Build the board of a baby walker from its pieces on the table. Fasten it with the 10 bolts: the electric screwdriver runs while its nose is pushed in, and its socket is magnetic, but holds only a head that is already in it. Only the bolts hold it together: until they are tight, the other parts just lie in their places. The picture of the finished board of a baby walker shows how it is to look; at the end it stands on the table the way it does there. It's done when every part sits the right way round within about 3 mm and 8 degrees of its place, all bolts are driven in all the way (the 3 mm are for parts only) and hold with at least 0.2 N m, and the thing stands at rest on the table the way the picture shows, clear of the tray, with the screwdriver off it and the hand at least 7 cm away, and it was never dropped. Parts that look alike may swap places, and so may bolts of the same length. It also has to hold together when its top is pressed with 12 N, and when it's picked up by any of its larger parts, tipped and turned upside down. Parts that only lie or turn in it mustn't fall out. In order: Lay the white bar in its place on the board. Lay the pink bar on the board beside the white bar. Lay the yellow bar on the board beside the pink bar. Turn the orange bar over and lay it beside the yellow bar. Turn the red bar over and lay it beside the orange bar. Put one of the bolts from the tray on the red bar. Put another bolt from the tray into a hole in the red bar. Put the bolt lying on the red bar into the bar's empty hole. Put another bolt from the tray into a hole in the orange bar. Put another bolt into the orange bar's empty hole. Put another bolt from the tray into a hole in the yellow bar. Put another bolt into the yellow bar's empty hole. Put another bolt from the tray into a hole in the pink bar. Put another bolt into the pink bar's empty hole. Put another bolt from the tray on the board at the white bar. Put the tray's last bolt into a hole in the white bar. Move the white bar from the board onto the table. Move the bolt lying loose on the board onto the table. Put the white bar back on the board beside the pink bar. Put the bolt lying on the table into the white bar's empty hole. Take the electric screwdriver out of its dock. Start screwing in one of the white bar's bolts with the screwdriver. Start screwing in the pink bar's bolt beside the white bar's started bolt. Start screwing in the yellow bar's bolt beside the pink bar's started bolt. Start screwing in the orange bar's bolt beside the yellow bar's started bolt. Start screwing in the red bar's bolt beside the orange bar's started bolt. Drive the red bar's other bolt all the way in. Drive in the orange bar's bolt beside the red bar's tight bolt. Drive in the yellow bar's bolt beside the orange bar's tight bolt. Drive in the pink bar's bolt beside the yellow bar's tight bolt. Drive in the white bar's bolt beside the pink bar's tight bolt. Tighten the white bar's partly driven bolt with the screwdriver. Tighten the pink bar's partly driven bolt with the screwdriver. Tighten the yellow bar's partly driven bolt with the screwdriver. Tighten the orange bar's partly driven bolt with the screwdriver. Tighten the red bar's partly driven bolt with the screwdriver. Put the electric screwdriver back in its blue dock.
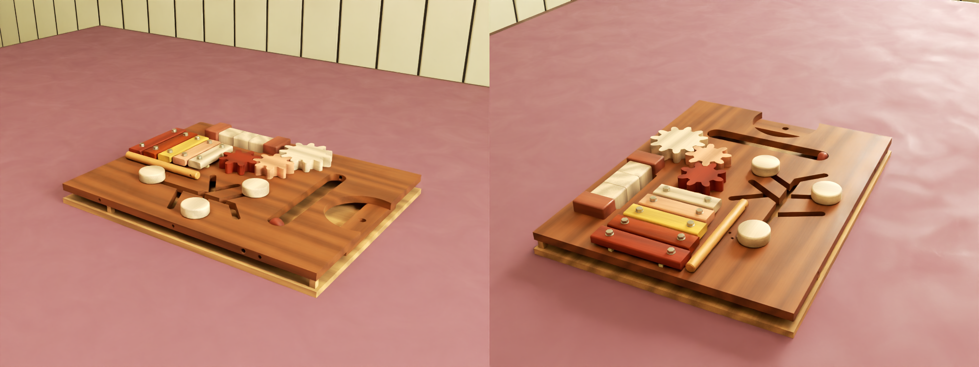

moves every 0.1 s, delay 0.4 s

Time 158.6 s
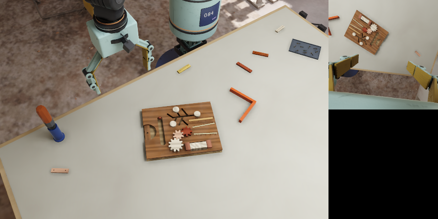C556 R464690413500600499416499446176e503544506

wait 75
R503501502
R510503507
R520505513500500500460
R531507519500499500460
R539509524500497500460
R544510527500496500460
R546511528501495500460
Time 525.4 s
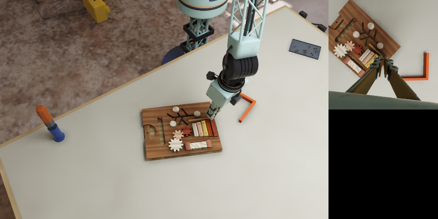C556 R547755420488599510573503568005e557564461

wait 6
R501500499
R504500495
R507500491
R509501489
R509502489
R507504491
R504506495
R502506498
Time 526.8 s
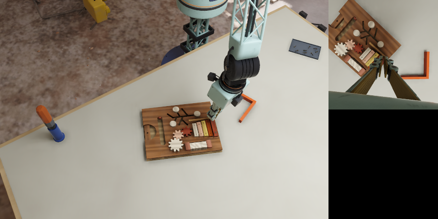C556 R549755418488599510574502568005e558565461

R500504499
hold
hold
hold
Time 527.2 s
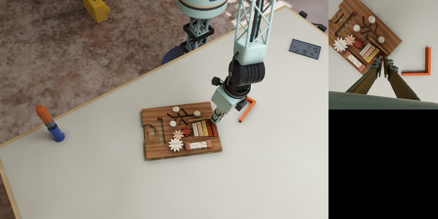C556 R551756415487599510574502568005e560568459

hold
hold
hold
hold
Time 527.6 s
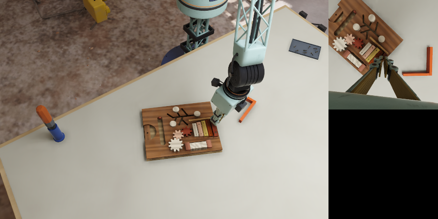C556 R552757414488599510573503568005e560568459

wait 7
R501501500
R501501500501500499500
R501501500
R500501500
hold
R500501500
hold
R500501500
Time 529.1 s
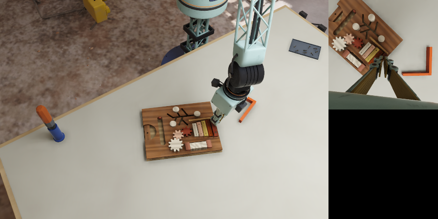C556 R552757414488599510573501568005e560569459

hold
hold
hold
hold
R500501500
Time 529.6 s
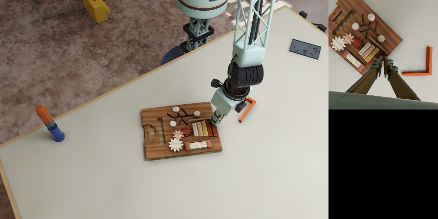C556 R552758414489599510573501568005e560569459

hold
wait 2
R500501500
hold
hold
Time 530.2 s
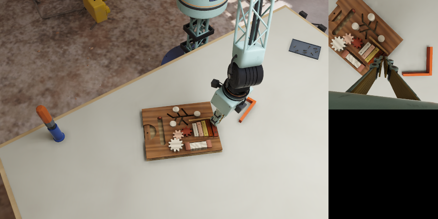C556 R552758414489599511573501568005e560570458

hold
hold
hold
hold
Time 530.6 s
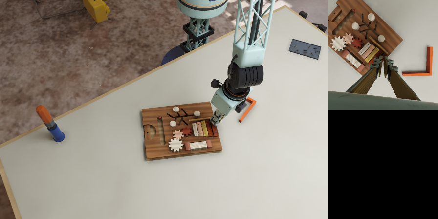C556 R552758414488599511573501568005e560570458

hold
hold
hold
hold
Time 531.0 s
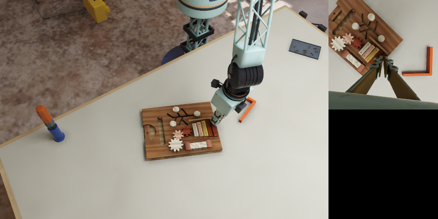C556 R552758414489599510573501568005e560570458

hold
hold
hold
hold
